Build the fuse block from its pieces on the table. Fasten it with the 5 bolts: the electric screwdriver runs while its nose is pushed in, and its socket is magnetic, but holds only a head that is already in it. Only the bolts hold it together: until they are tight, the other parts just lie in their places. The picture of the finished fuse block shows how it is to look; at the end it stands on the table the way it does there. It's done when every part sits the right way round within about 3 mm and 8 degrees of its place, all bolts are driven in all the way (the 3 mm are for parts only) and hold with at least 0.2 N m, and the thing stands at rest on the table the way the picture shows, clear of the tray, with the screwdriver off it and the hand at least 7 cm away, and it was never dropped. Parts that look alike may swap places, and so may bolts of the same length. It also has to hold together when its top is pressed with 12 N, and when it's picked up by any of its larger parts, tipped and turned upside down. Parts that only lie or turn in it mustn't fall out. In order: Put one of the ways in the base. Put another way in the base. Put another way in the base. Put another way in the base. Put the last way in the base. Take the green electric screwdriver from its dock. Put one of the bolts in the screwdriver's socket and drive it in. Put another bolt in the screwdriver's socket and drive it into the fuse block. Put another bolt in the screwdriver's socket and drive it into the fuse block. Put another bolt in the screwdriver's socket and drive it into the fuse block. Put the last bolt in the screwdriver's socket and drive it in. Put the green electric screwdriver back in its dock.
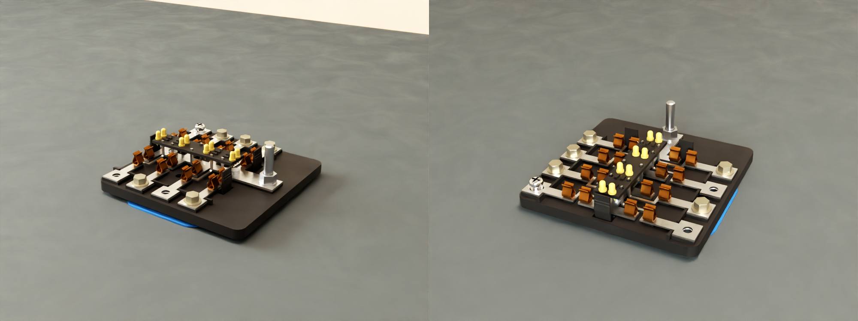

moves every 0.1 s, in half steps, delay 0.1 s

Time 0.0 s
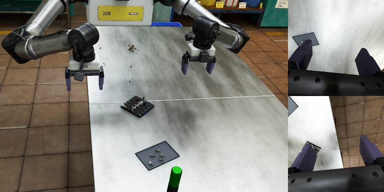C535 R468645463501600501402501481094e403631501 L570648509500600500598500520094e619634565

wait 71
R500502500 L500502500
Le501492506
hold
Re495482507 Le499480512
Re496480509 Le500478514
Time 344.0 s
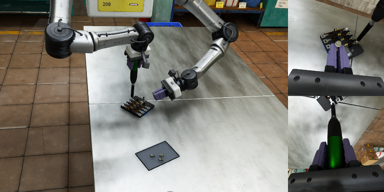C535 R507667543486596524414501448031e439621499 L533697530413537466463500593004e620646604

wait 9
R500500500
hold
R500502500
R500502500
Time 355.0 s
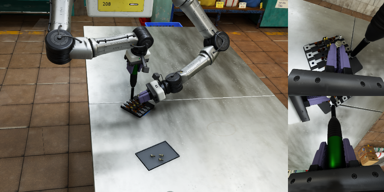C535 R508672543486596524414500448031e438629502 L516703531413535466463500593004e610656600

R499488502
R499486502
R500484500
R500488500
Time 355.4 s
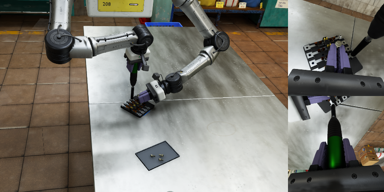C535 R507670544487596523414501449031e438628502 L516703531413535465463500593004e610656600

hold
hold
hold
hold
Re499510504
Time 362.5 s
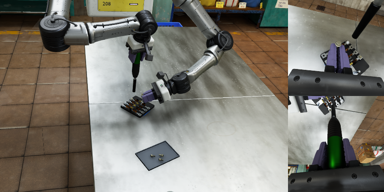C535 R509649527486596524414501448031e437613497 L519694519410538479477500597004e612652591

R508442408 L472484422501522496500
R508446413e499432492 L474488433500518497500
R508462423e502438494 L482492453500512497500e468500448
R505476430 L487492469
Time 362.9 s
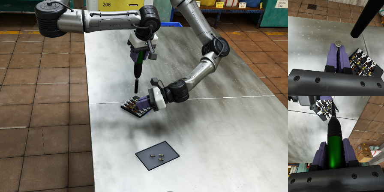C535 R511638509486596524414501448031e436599494 L514691504409541493492500600004e603653573

R503496453 L494492484
R503518482
R500516500 L499500502500500500500
L500500500
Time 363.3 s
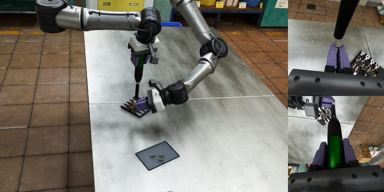C535 R512638501486596524414501448031e437596494 L513690501409541494493500600004e600652569

hold
hold
hold
hold
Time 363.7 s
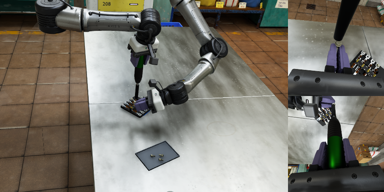C535 R512639501486596524414501448031e437596494 L513690500409541494493500600004e600652569

hold
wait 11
R498504503
R495512507
R493518507
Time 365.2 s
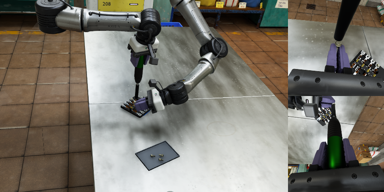C535 R511639501486596524414501448031e436596494 L513690501409541494493500600004e600652569

R495520504
R500514500
hold
hold
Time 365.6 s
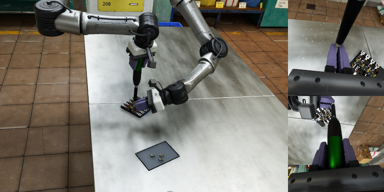C535 R510643502486596524414501448031e435598494 L513690501409541494493500600004e600652569

L500498500
hold
Re499512502
R500498500
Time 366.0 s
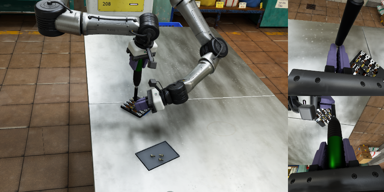C535 R511643502486596524414501448031e436598494 L513690501409541494493500600004e600652569

hold
hold
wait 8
R498498499
R498500499
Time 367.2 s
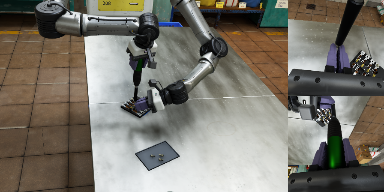C535 R511643502486596524414501448031e436600495 L513690501409541494493500600004e600652569

R498502499
R500504500
R500506500
R500506500
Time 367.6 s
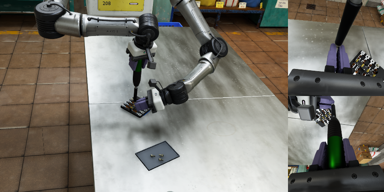C535 R510643502486596524414501448031e435600495 L513690501409541494493500600004e600652569

R500508500
hold
hold
hold
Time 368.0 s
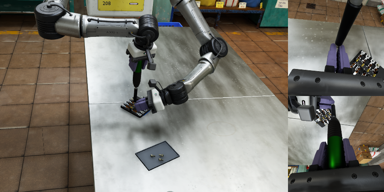C535 R510644502486596524414501448031e435601495 L513690501409542494493500600004e600652569

hold
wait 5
Re503548507
hold
L502498501
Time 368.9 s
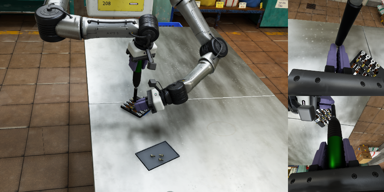C535 R510644502486596524414500448031e436607495 L513690501409542494493500600004e600652568

hold
hold
hold
hold
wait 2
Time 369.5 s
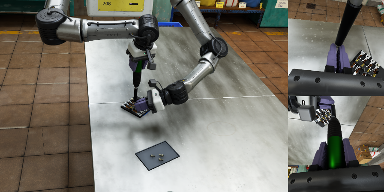C535 R510644502486596524414501448031e436606495 L513690501409542494493500600004e600652569

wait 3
R500498500
R500490500
R501482498
R503478495
R505476493
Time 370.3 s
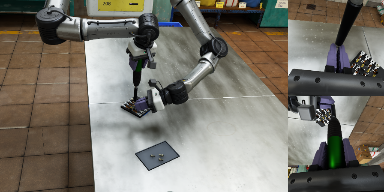C535 R511642502486596524414501448031e436605495 L513689501409541494493500600004e600652569

R506478492
R505484493
L500502500
hold
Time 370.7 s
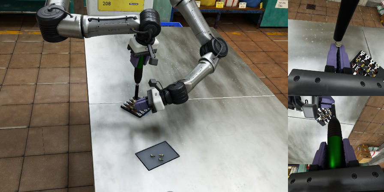C535 R511639501486596524414501448031e437603495 L513690501409541494493500600004e600652569

R500498500
hold
Re502516501
hold
hold
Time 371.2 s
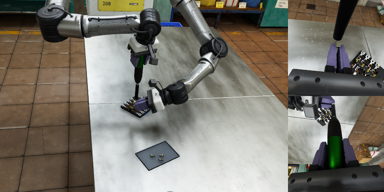C535 R511639501486596524414501448031e437606495 L513690501409542494493500600004e600653569

hold
hold
hold
hold
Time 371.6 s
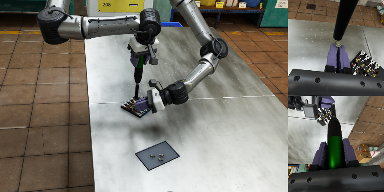C535 R511639501486596524414501448031e437605495 L513690501409541494493500600004e600653569

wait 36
R499502502
R495510507
R493516510
R495518507
R499514502
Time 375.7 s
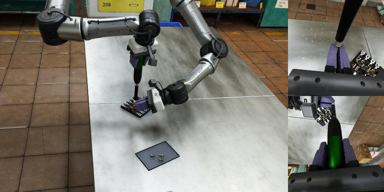C535 R511641502486596524414501448031e436607495 L513690501409541494493500600004e600653569

hold
hold
hold
hold
Re502510501
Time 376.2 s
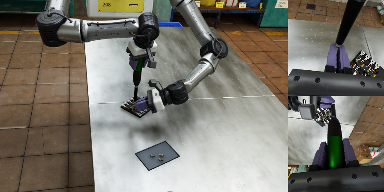C535 R511643502486596524414501448031e436608496 L513690501409541494493500600004e600653569

hold
R500500500
L500498500
hold
hold
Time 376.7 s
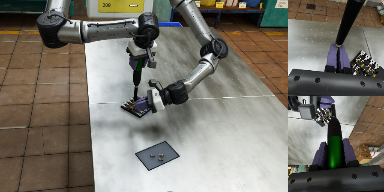C535 R510643502486596524414501448031e436609496 L513690501409541494493500600004e601653568

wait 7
R501500498
R501502498
R500504500
R500504500
R500506500
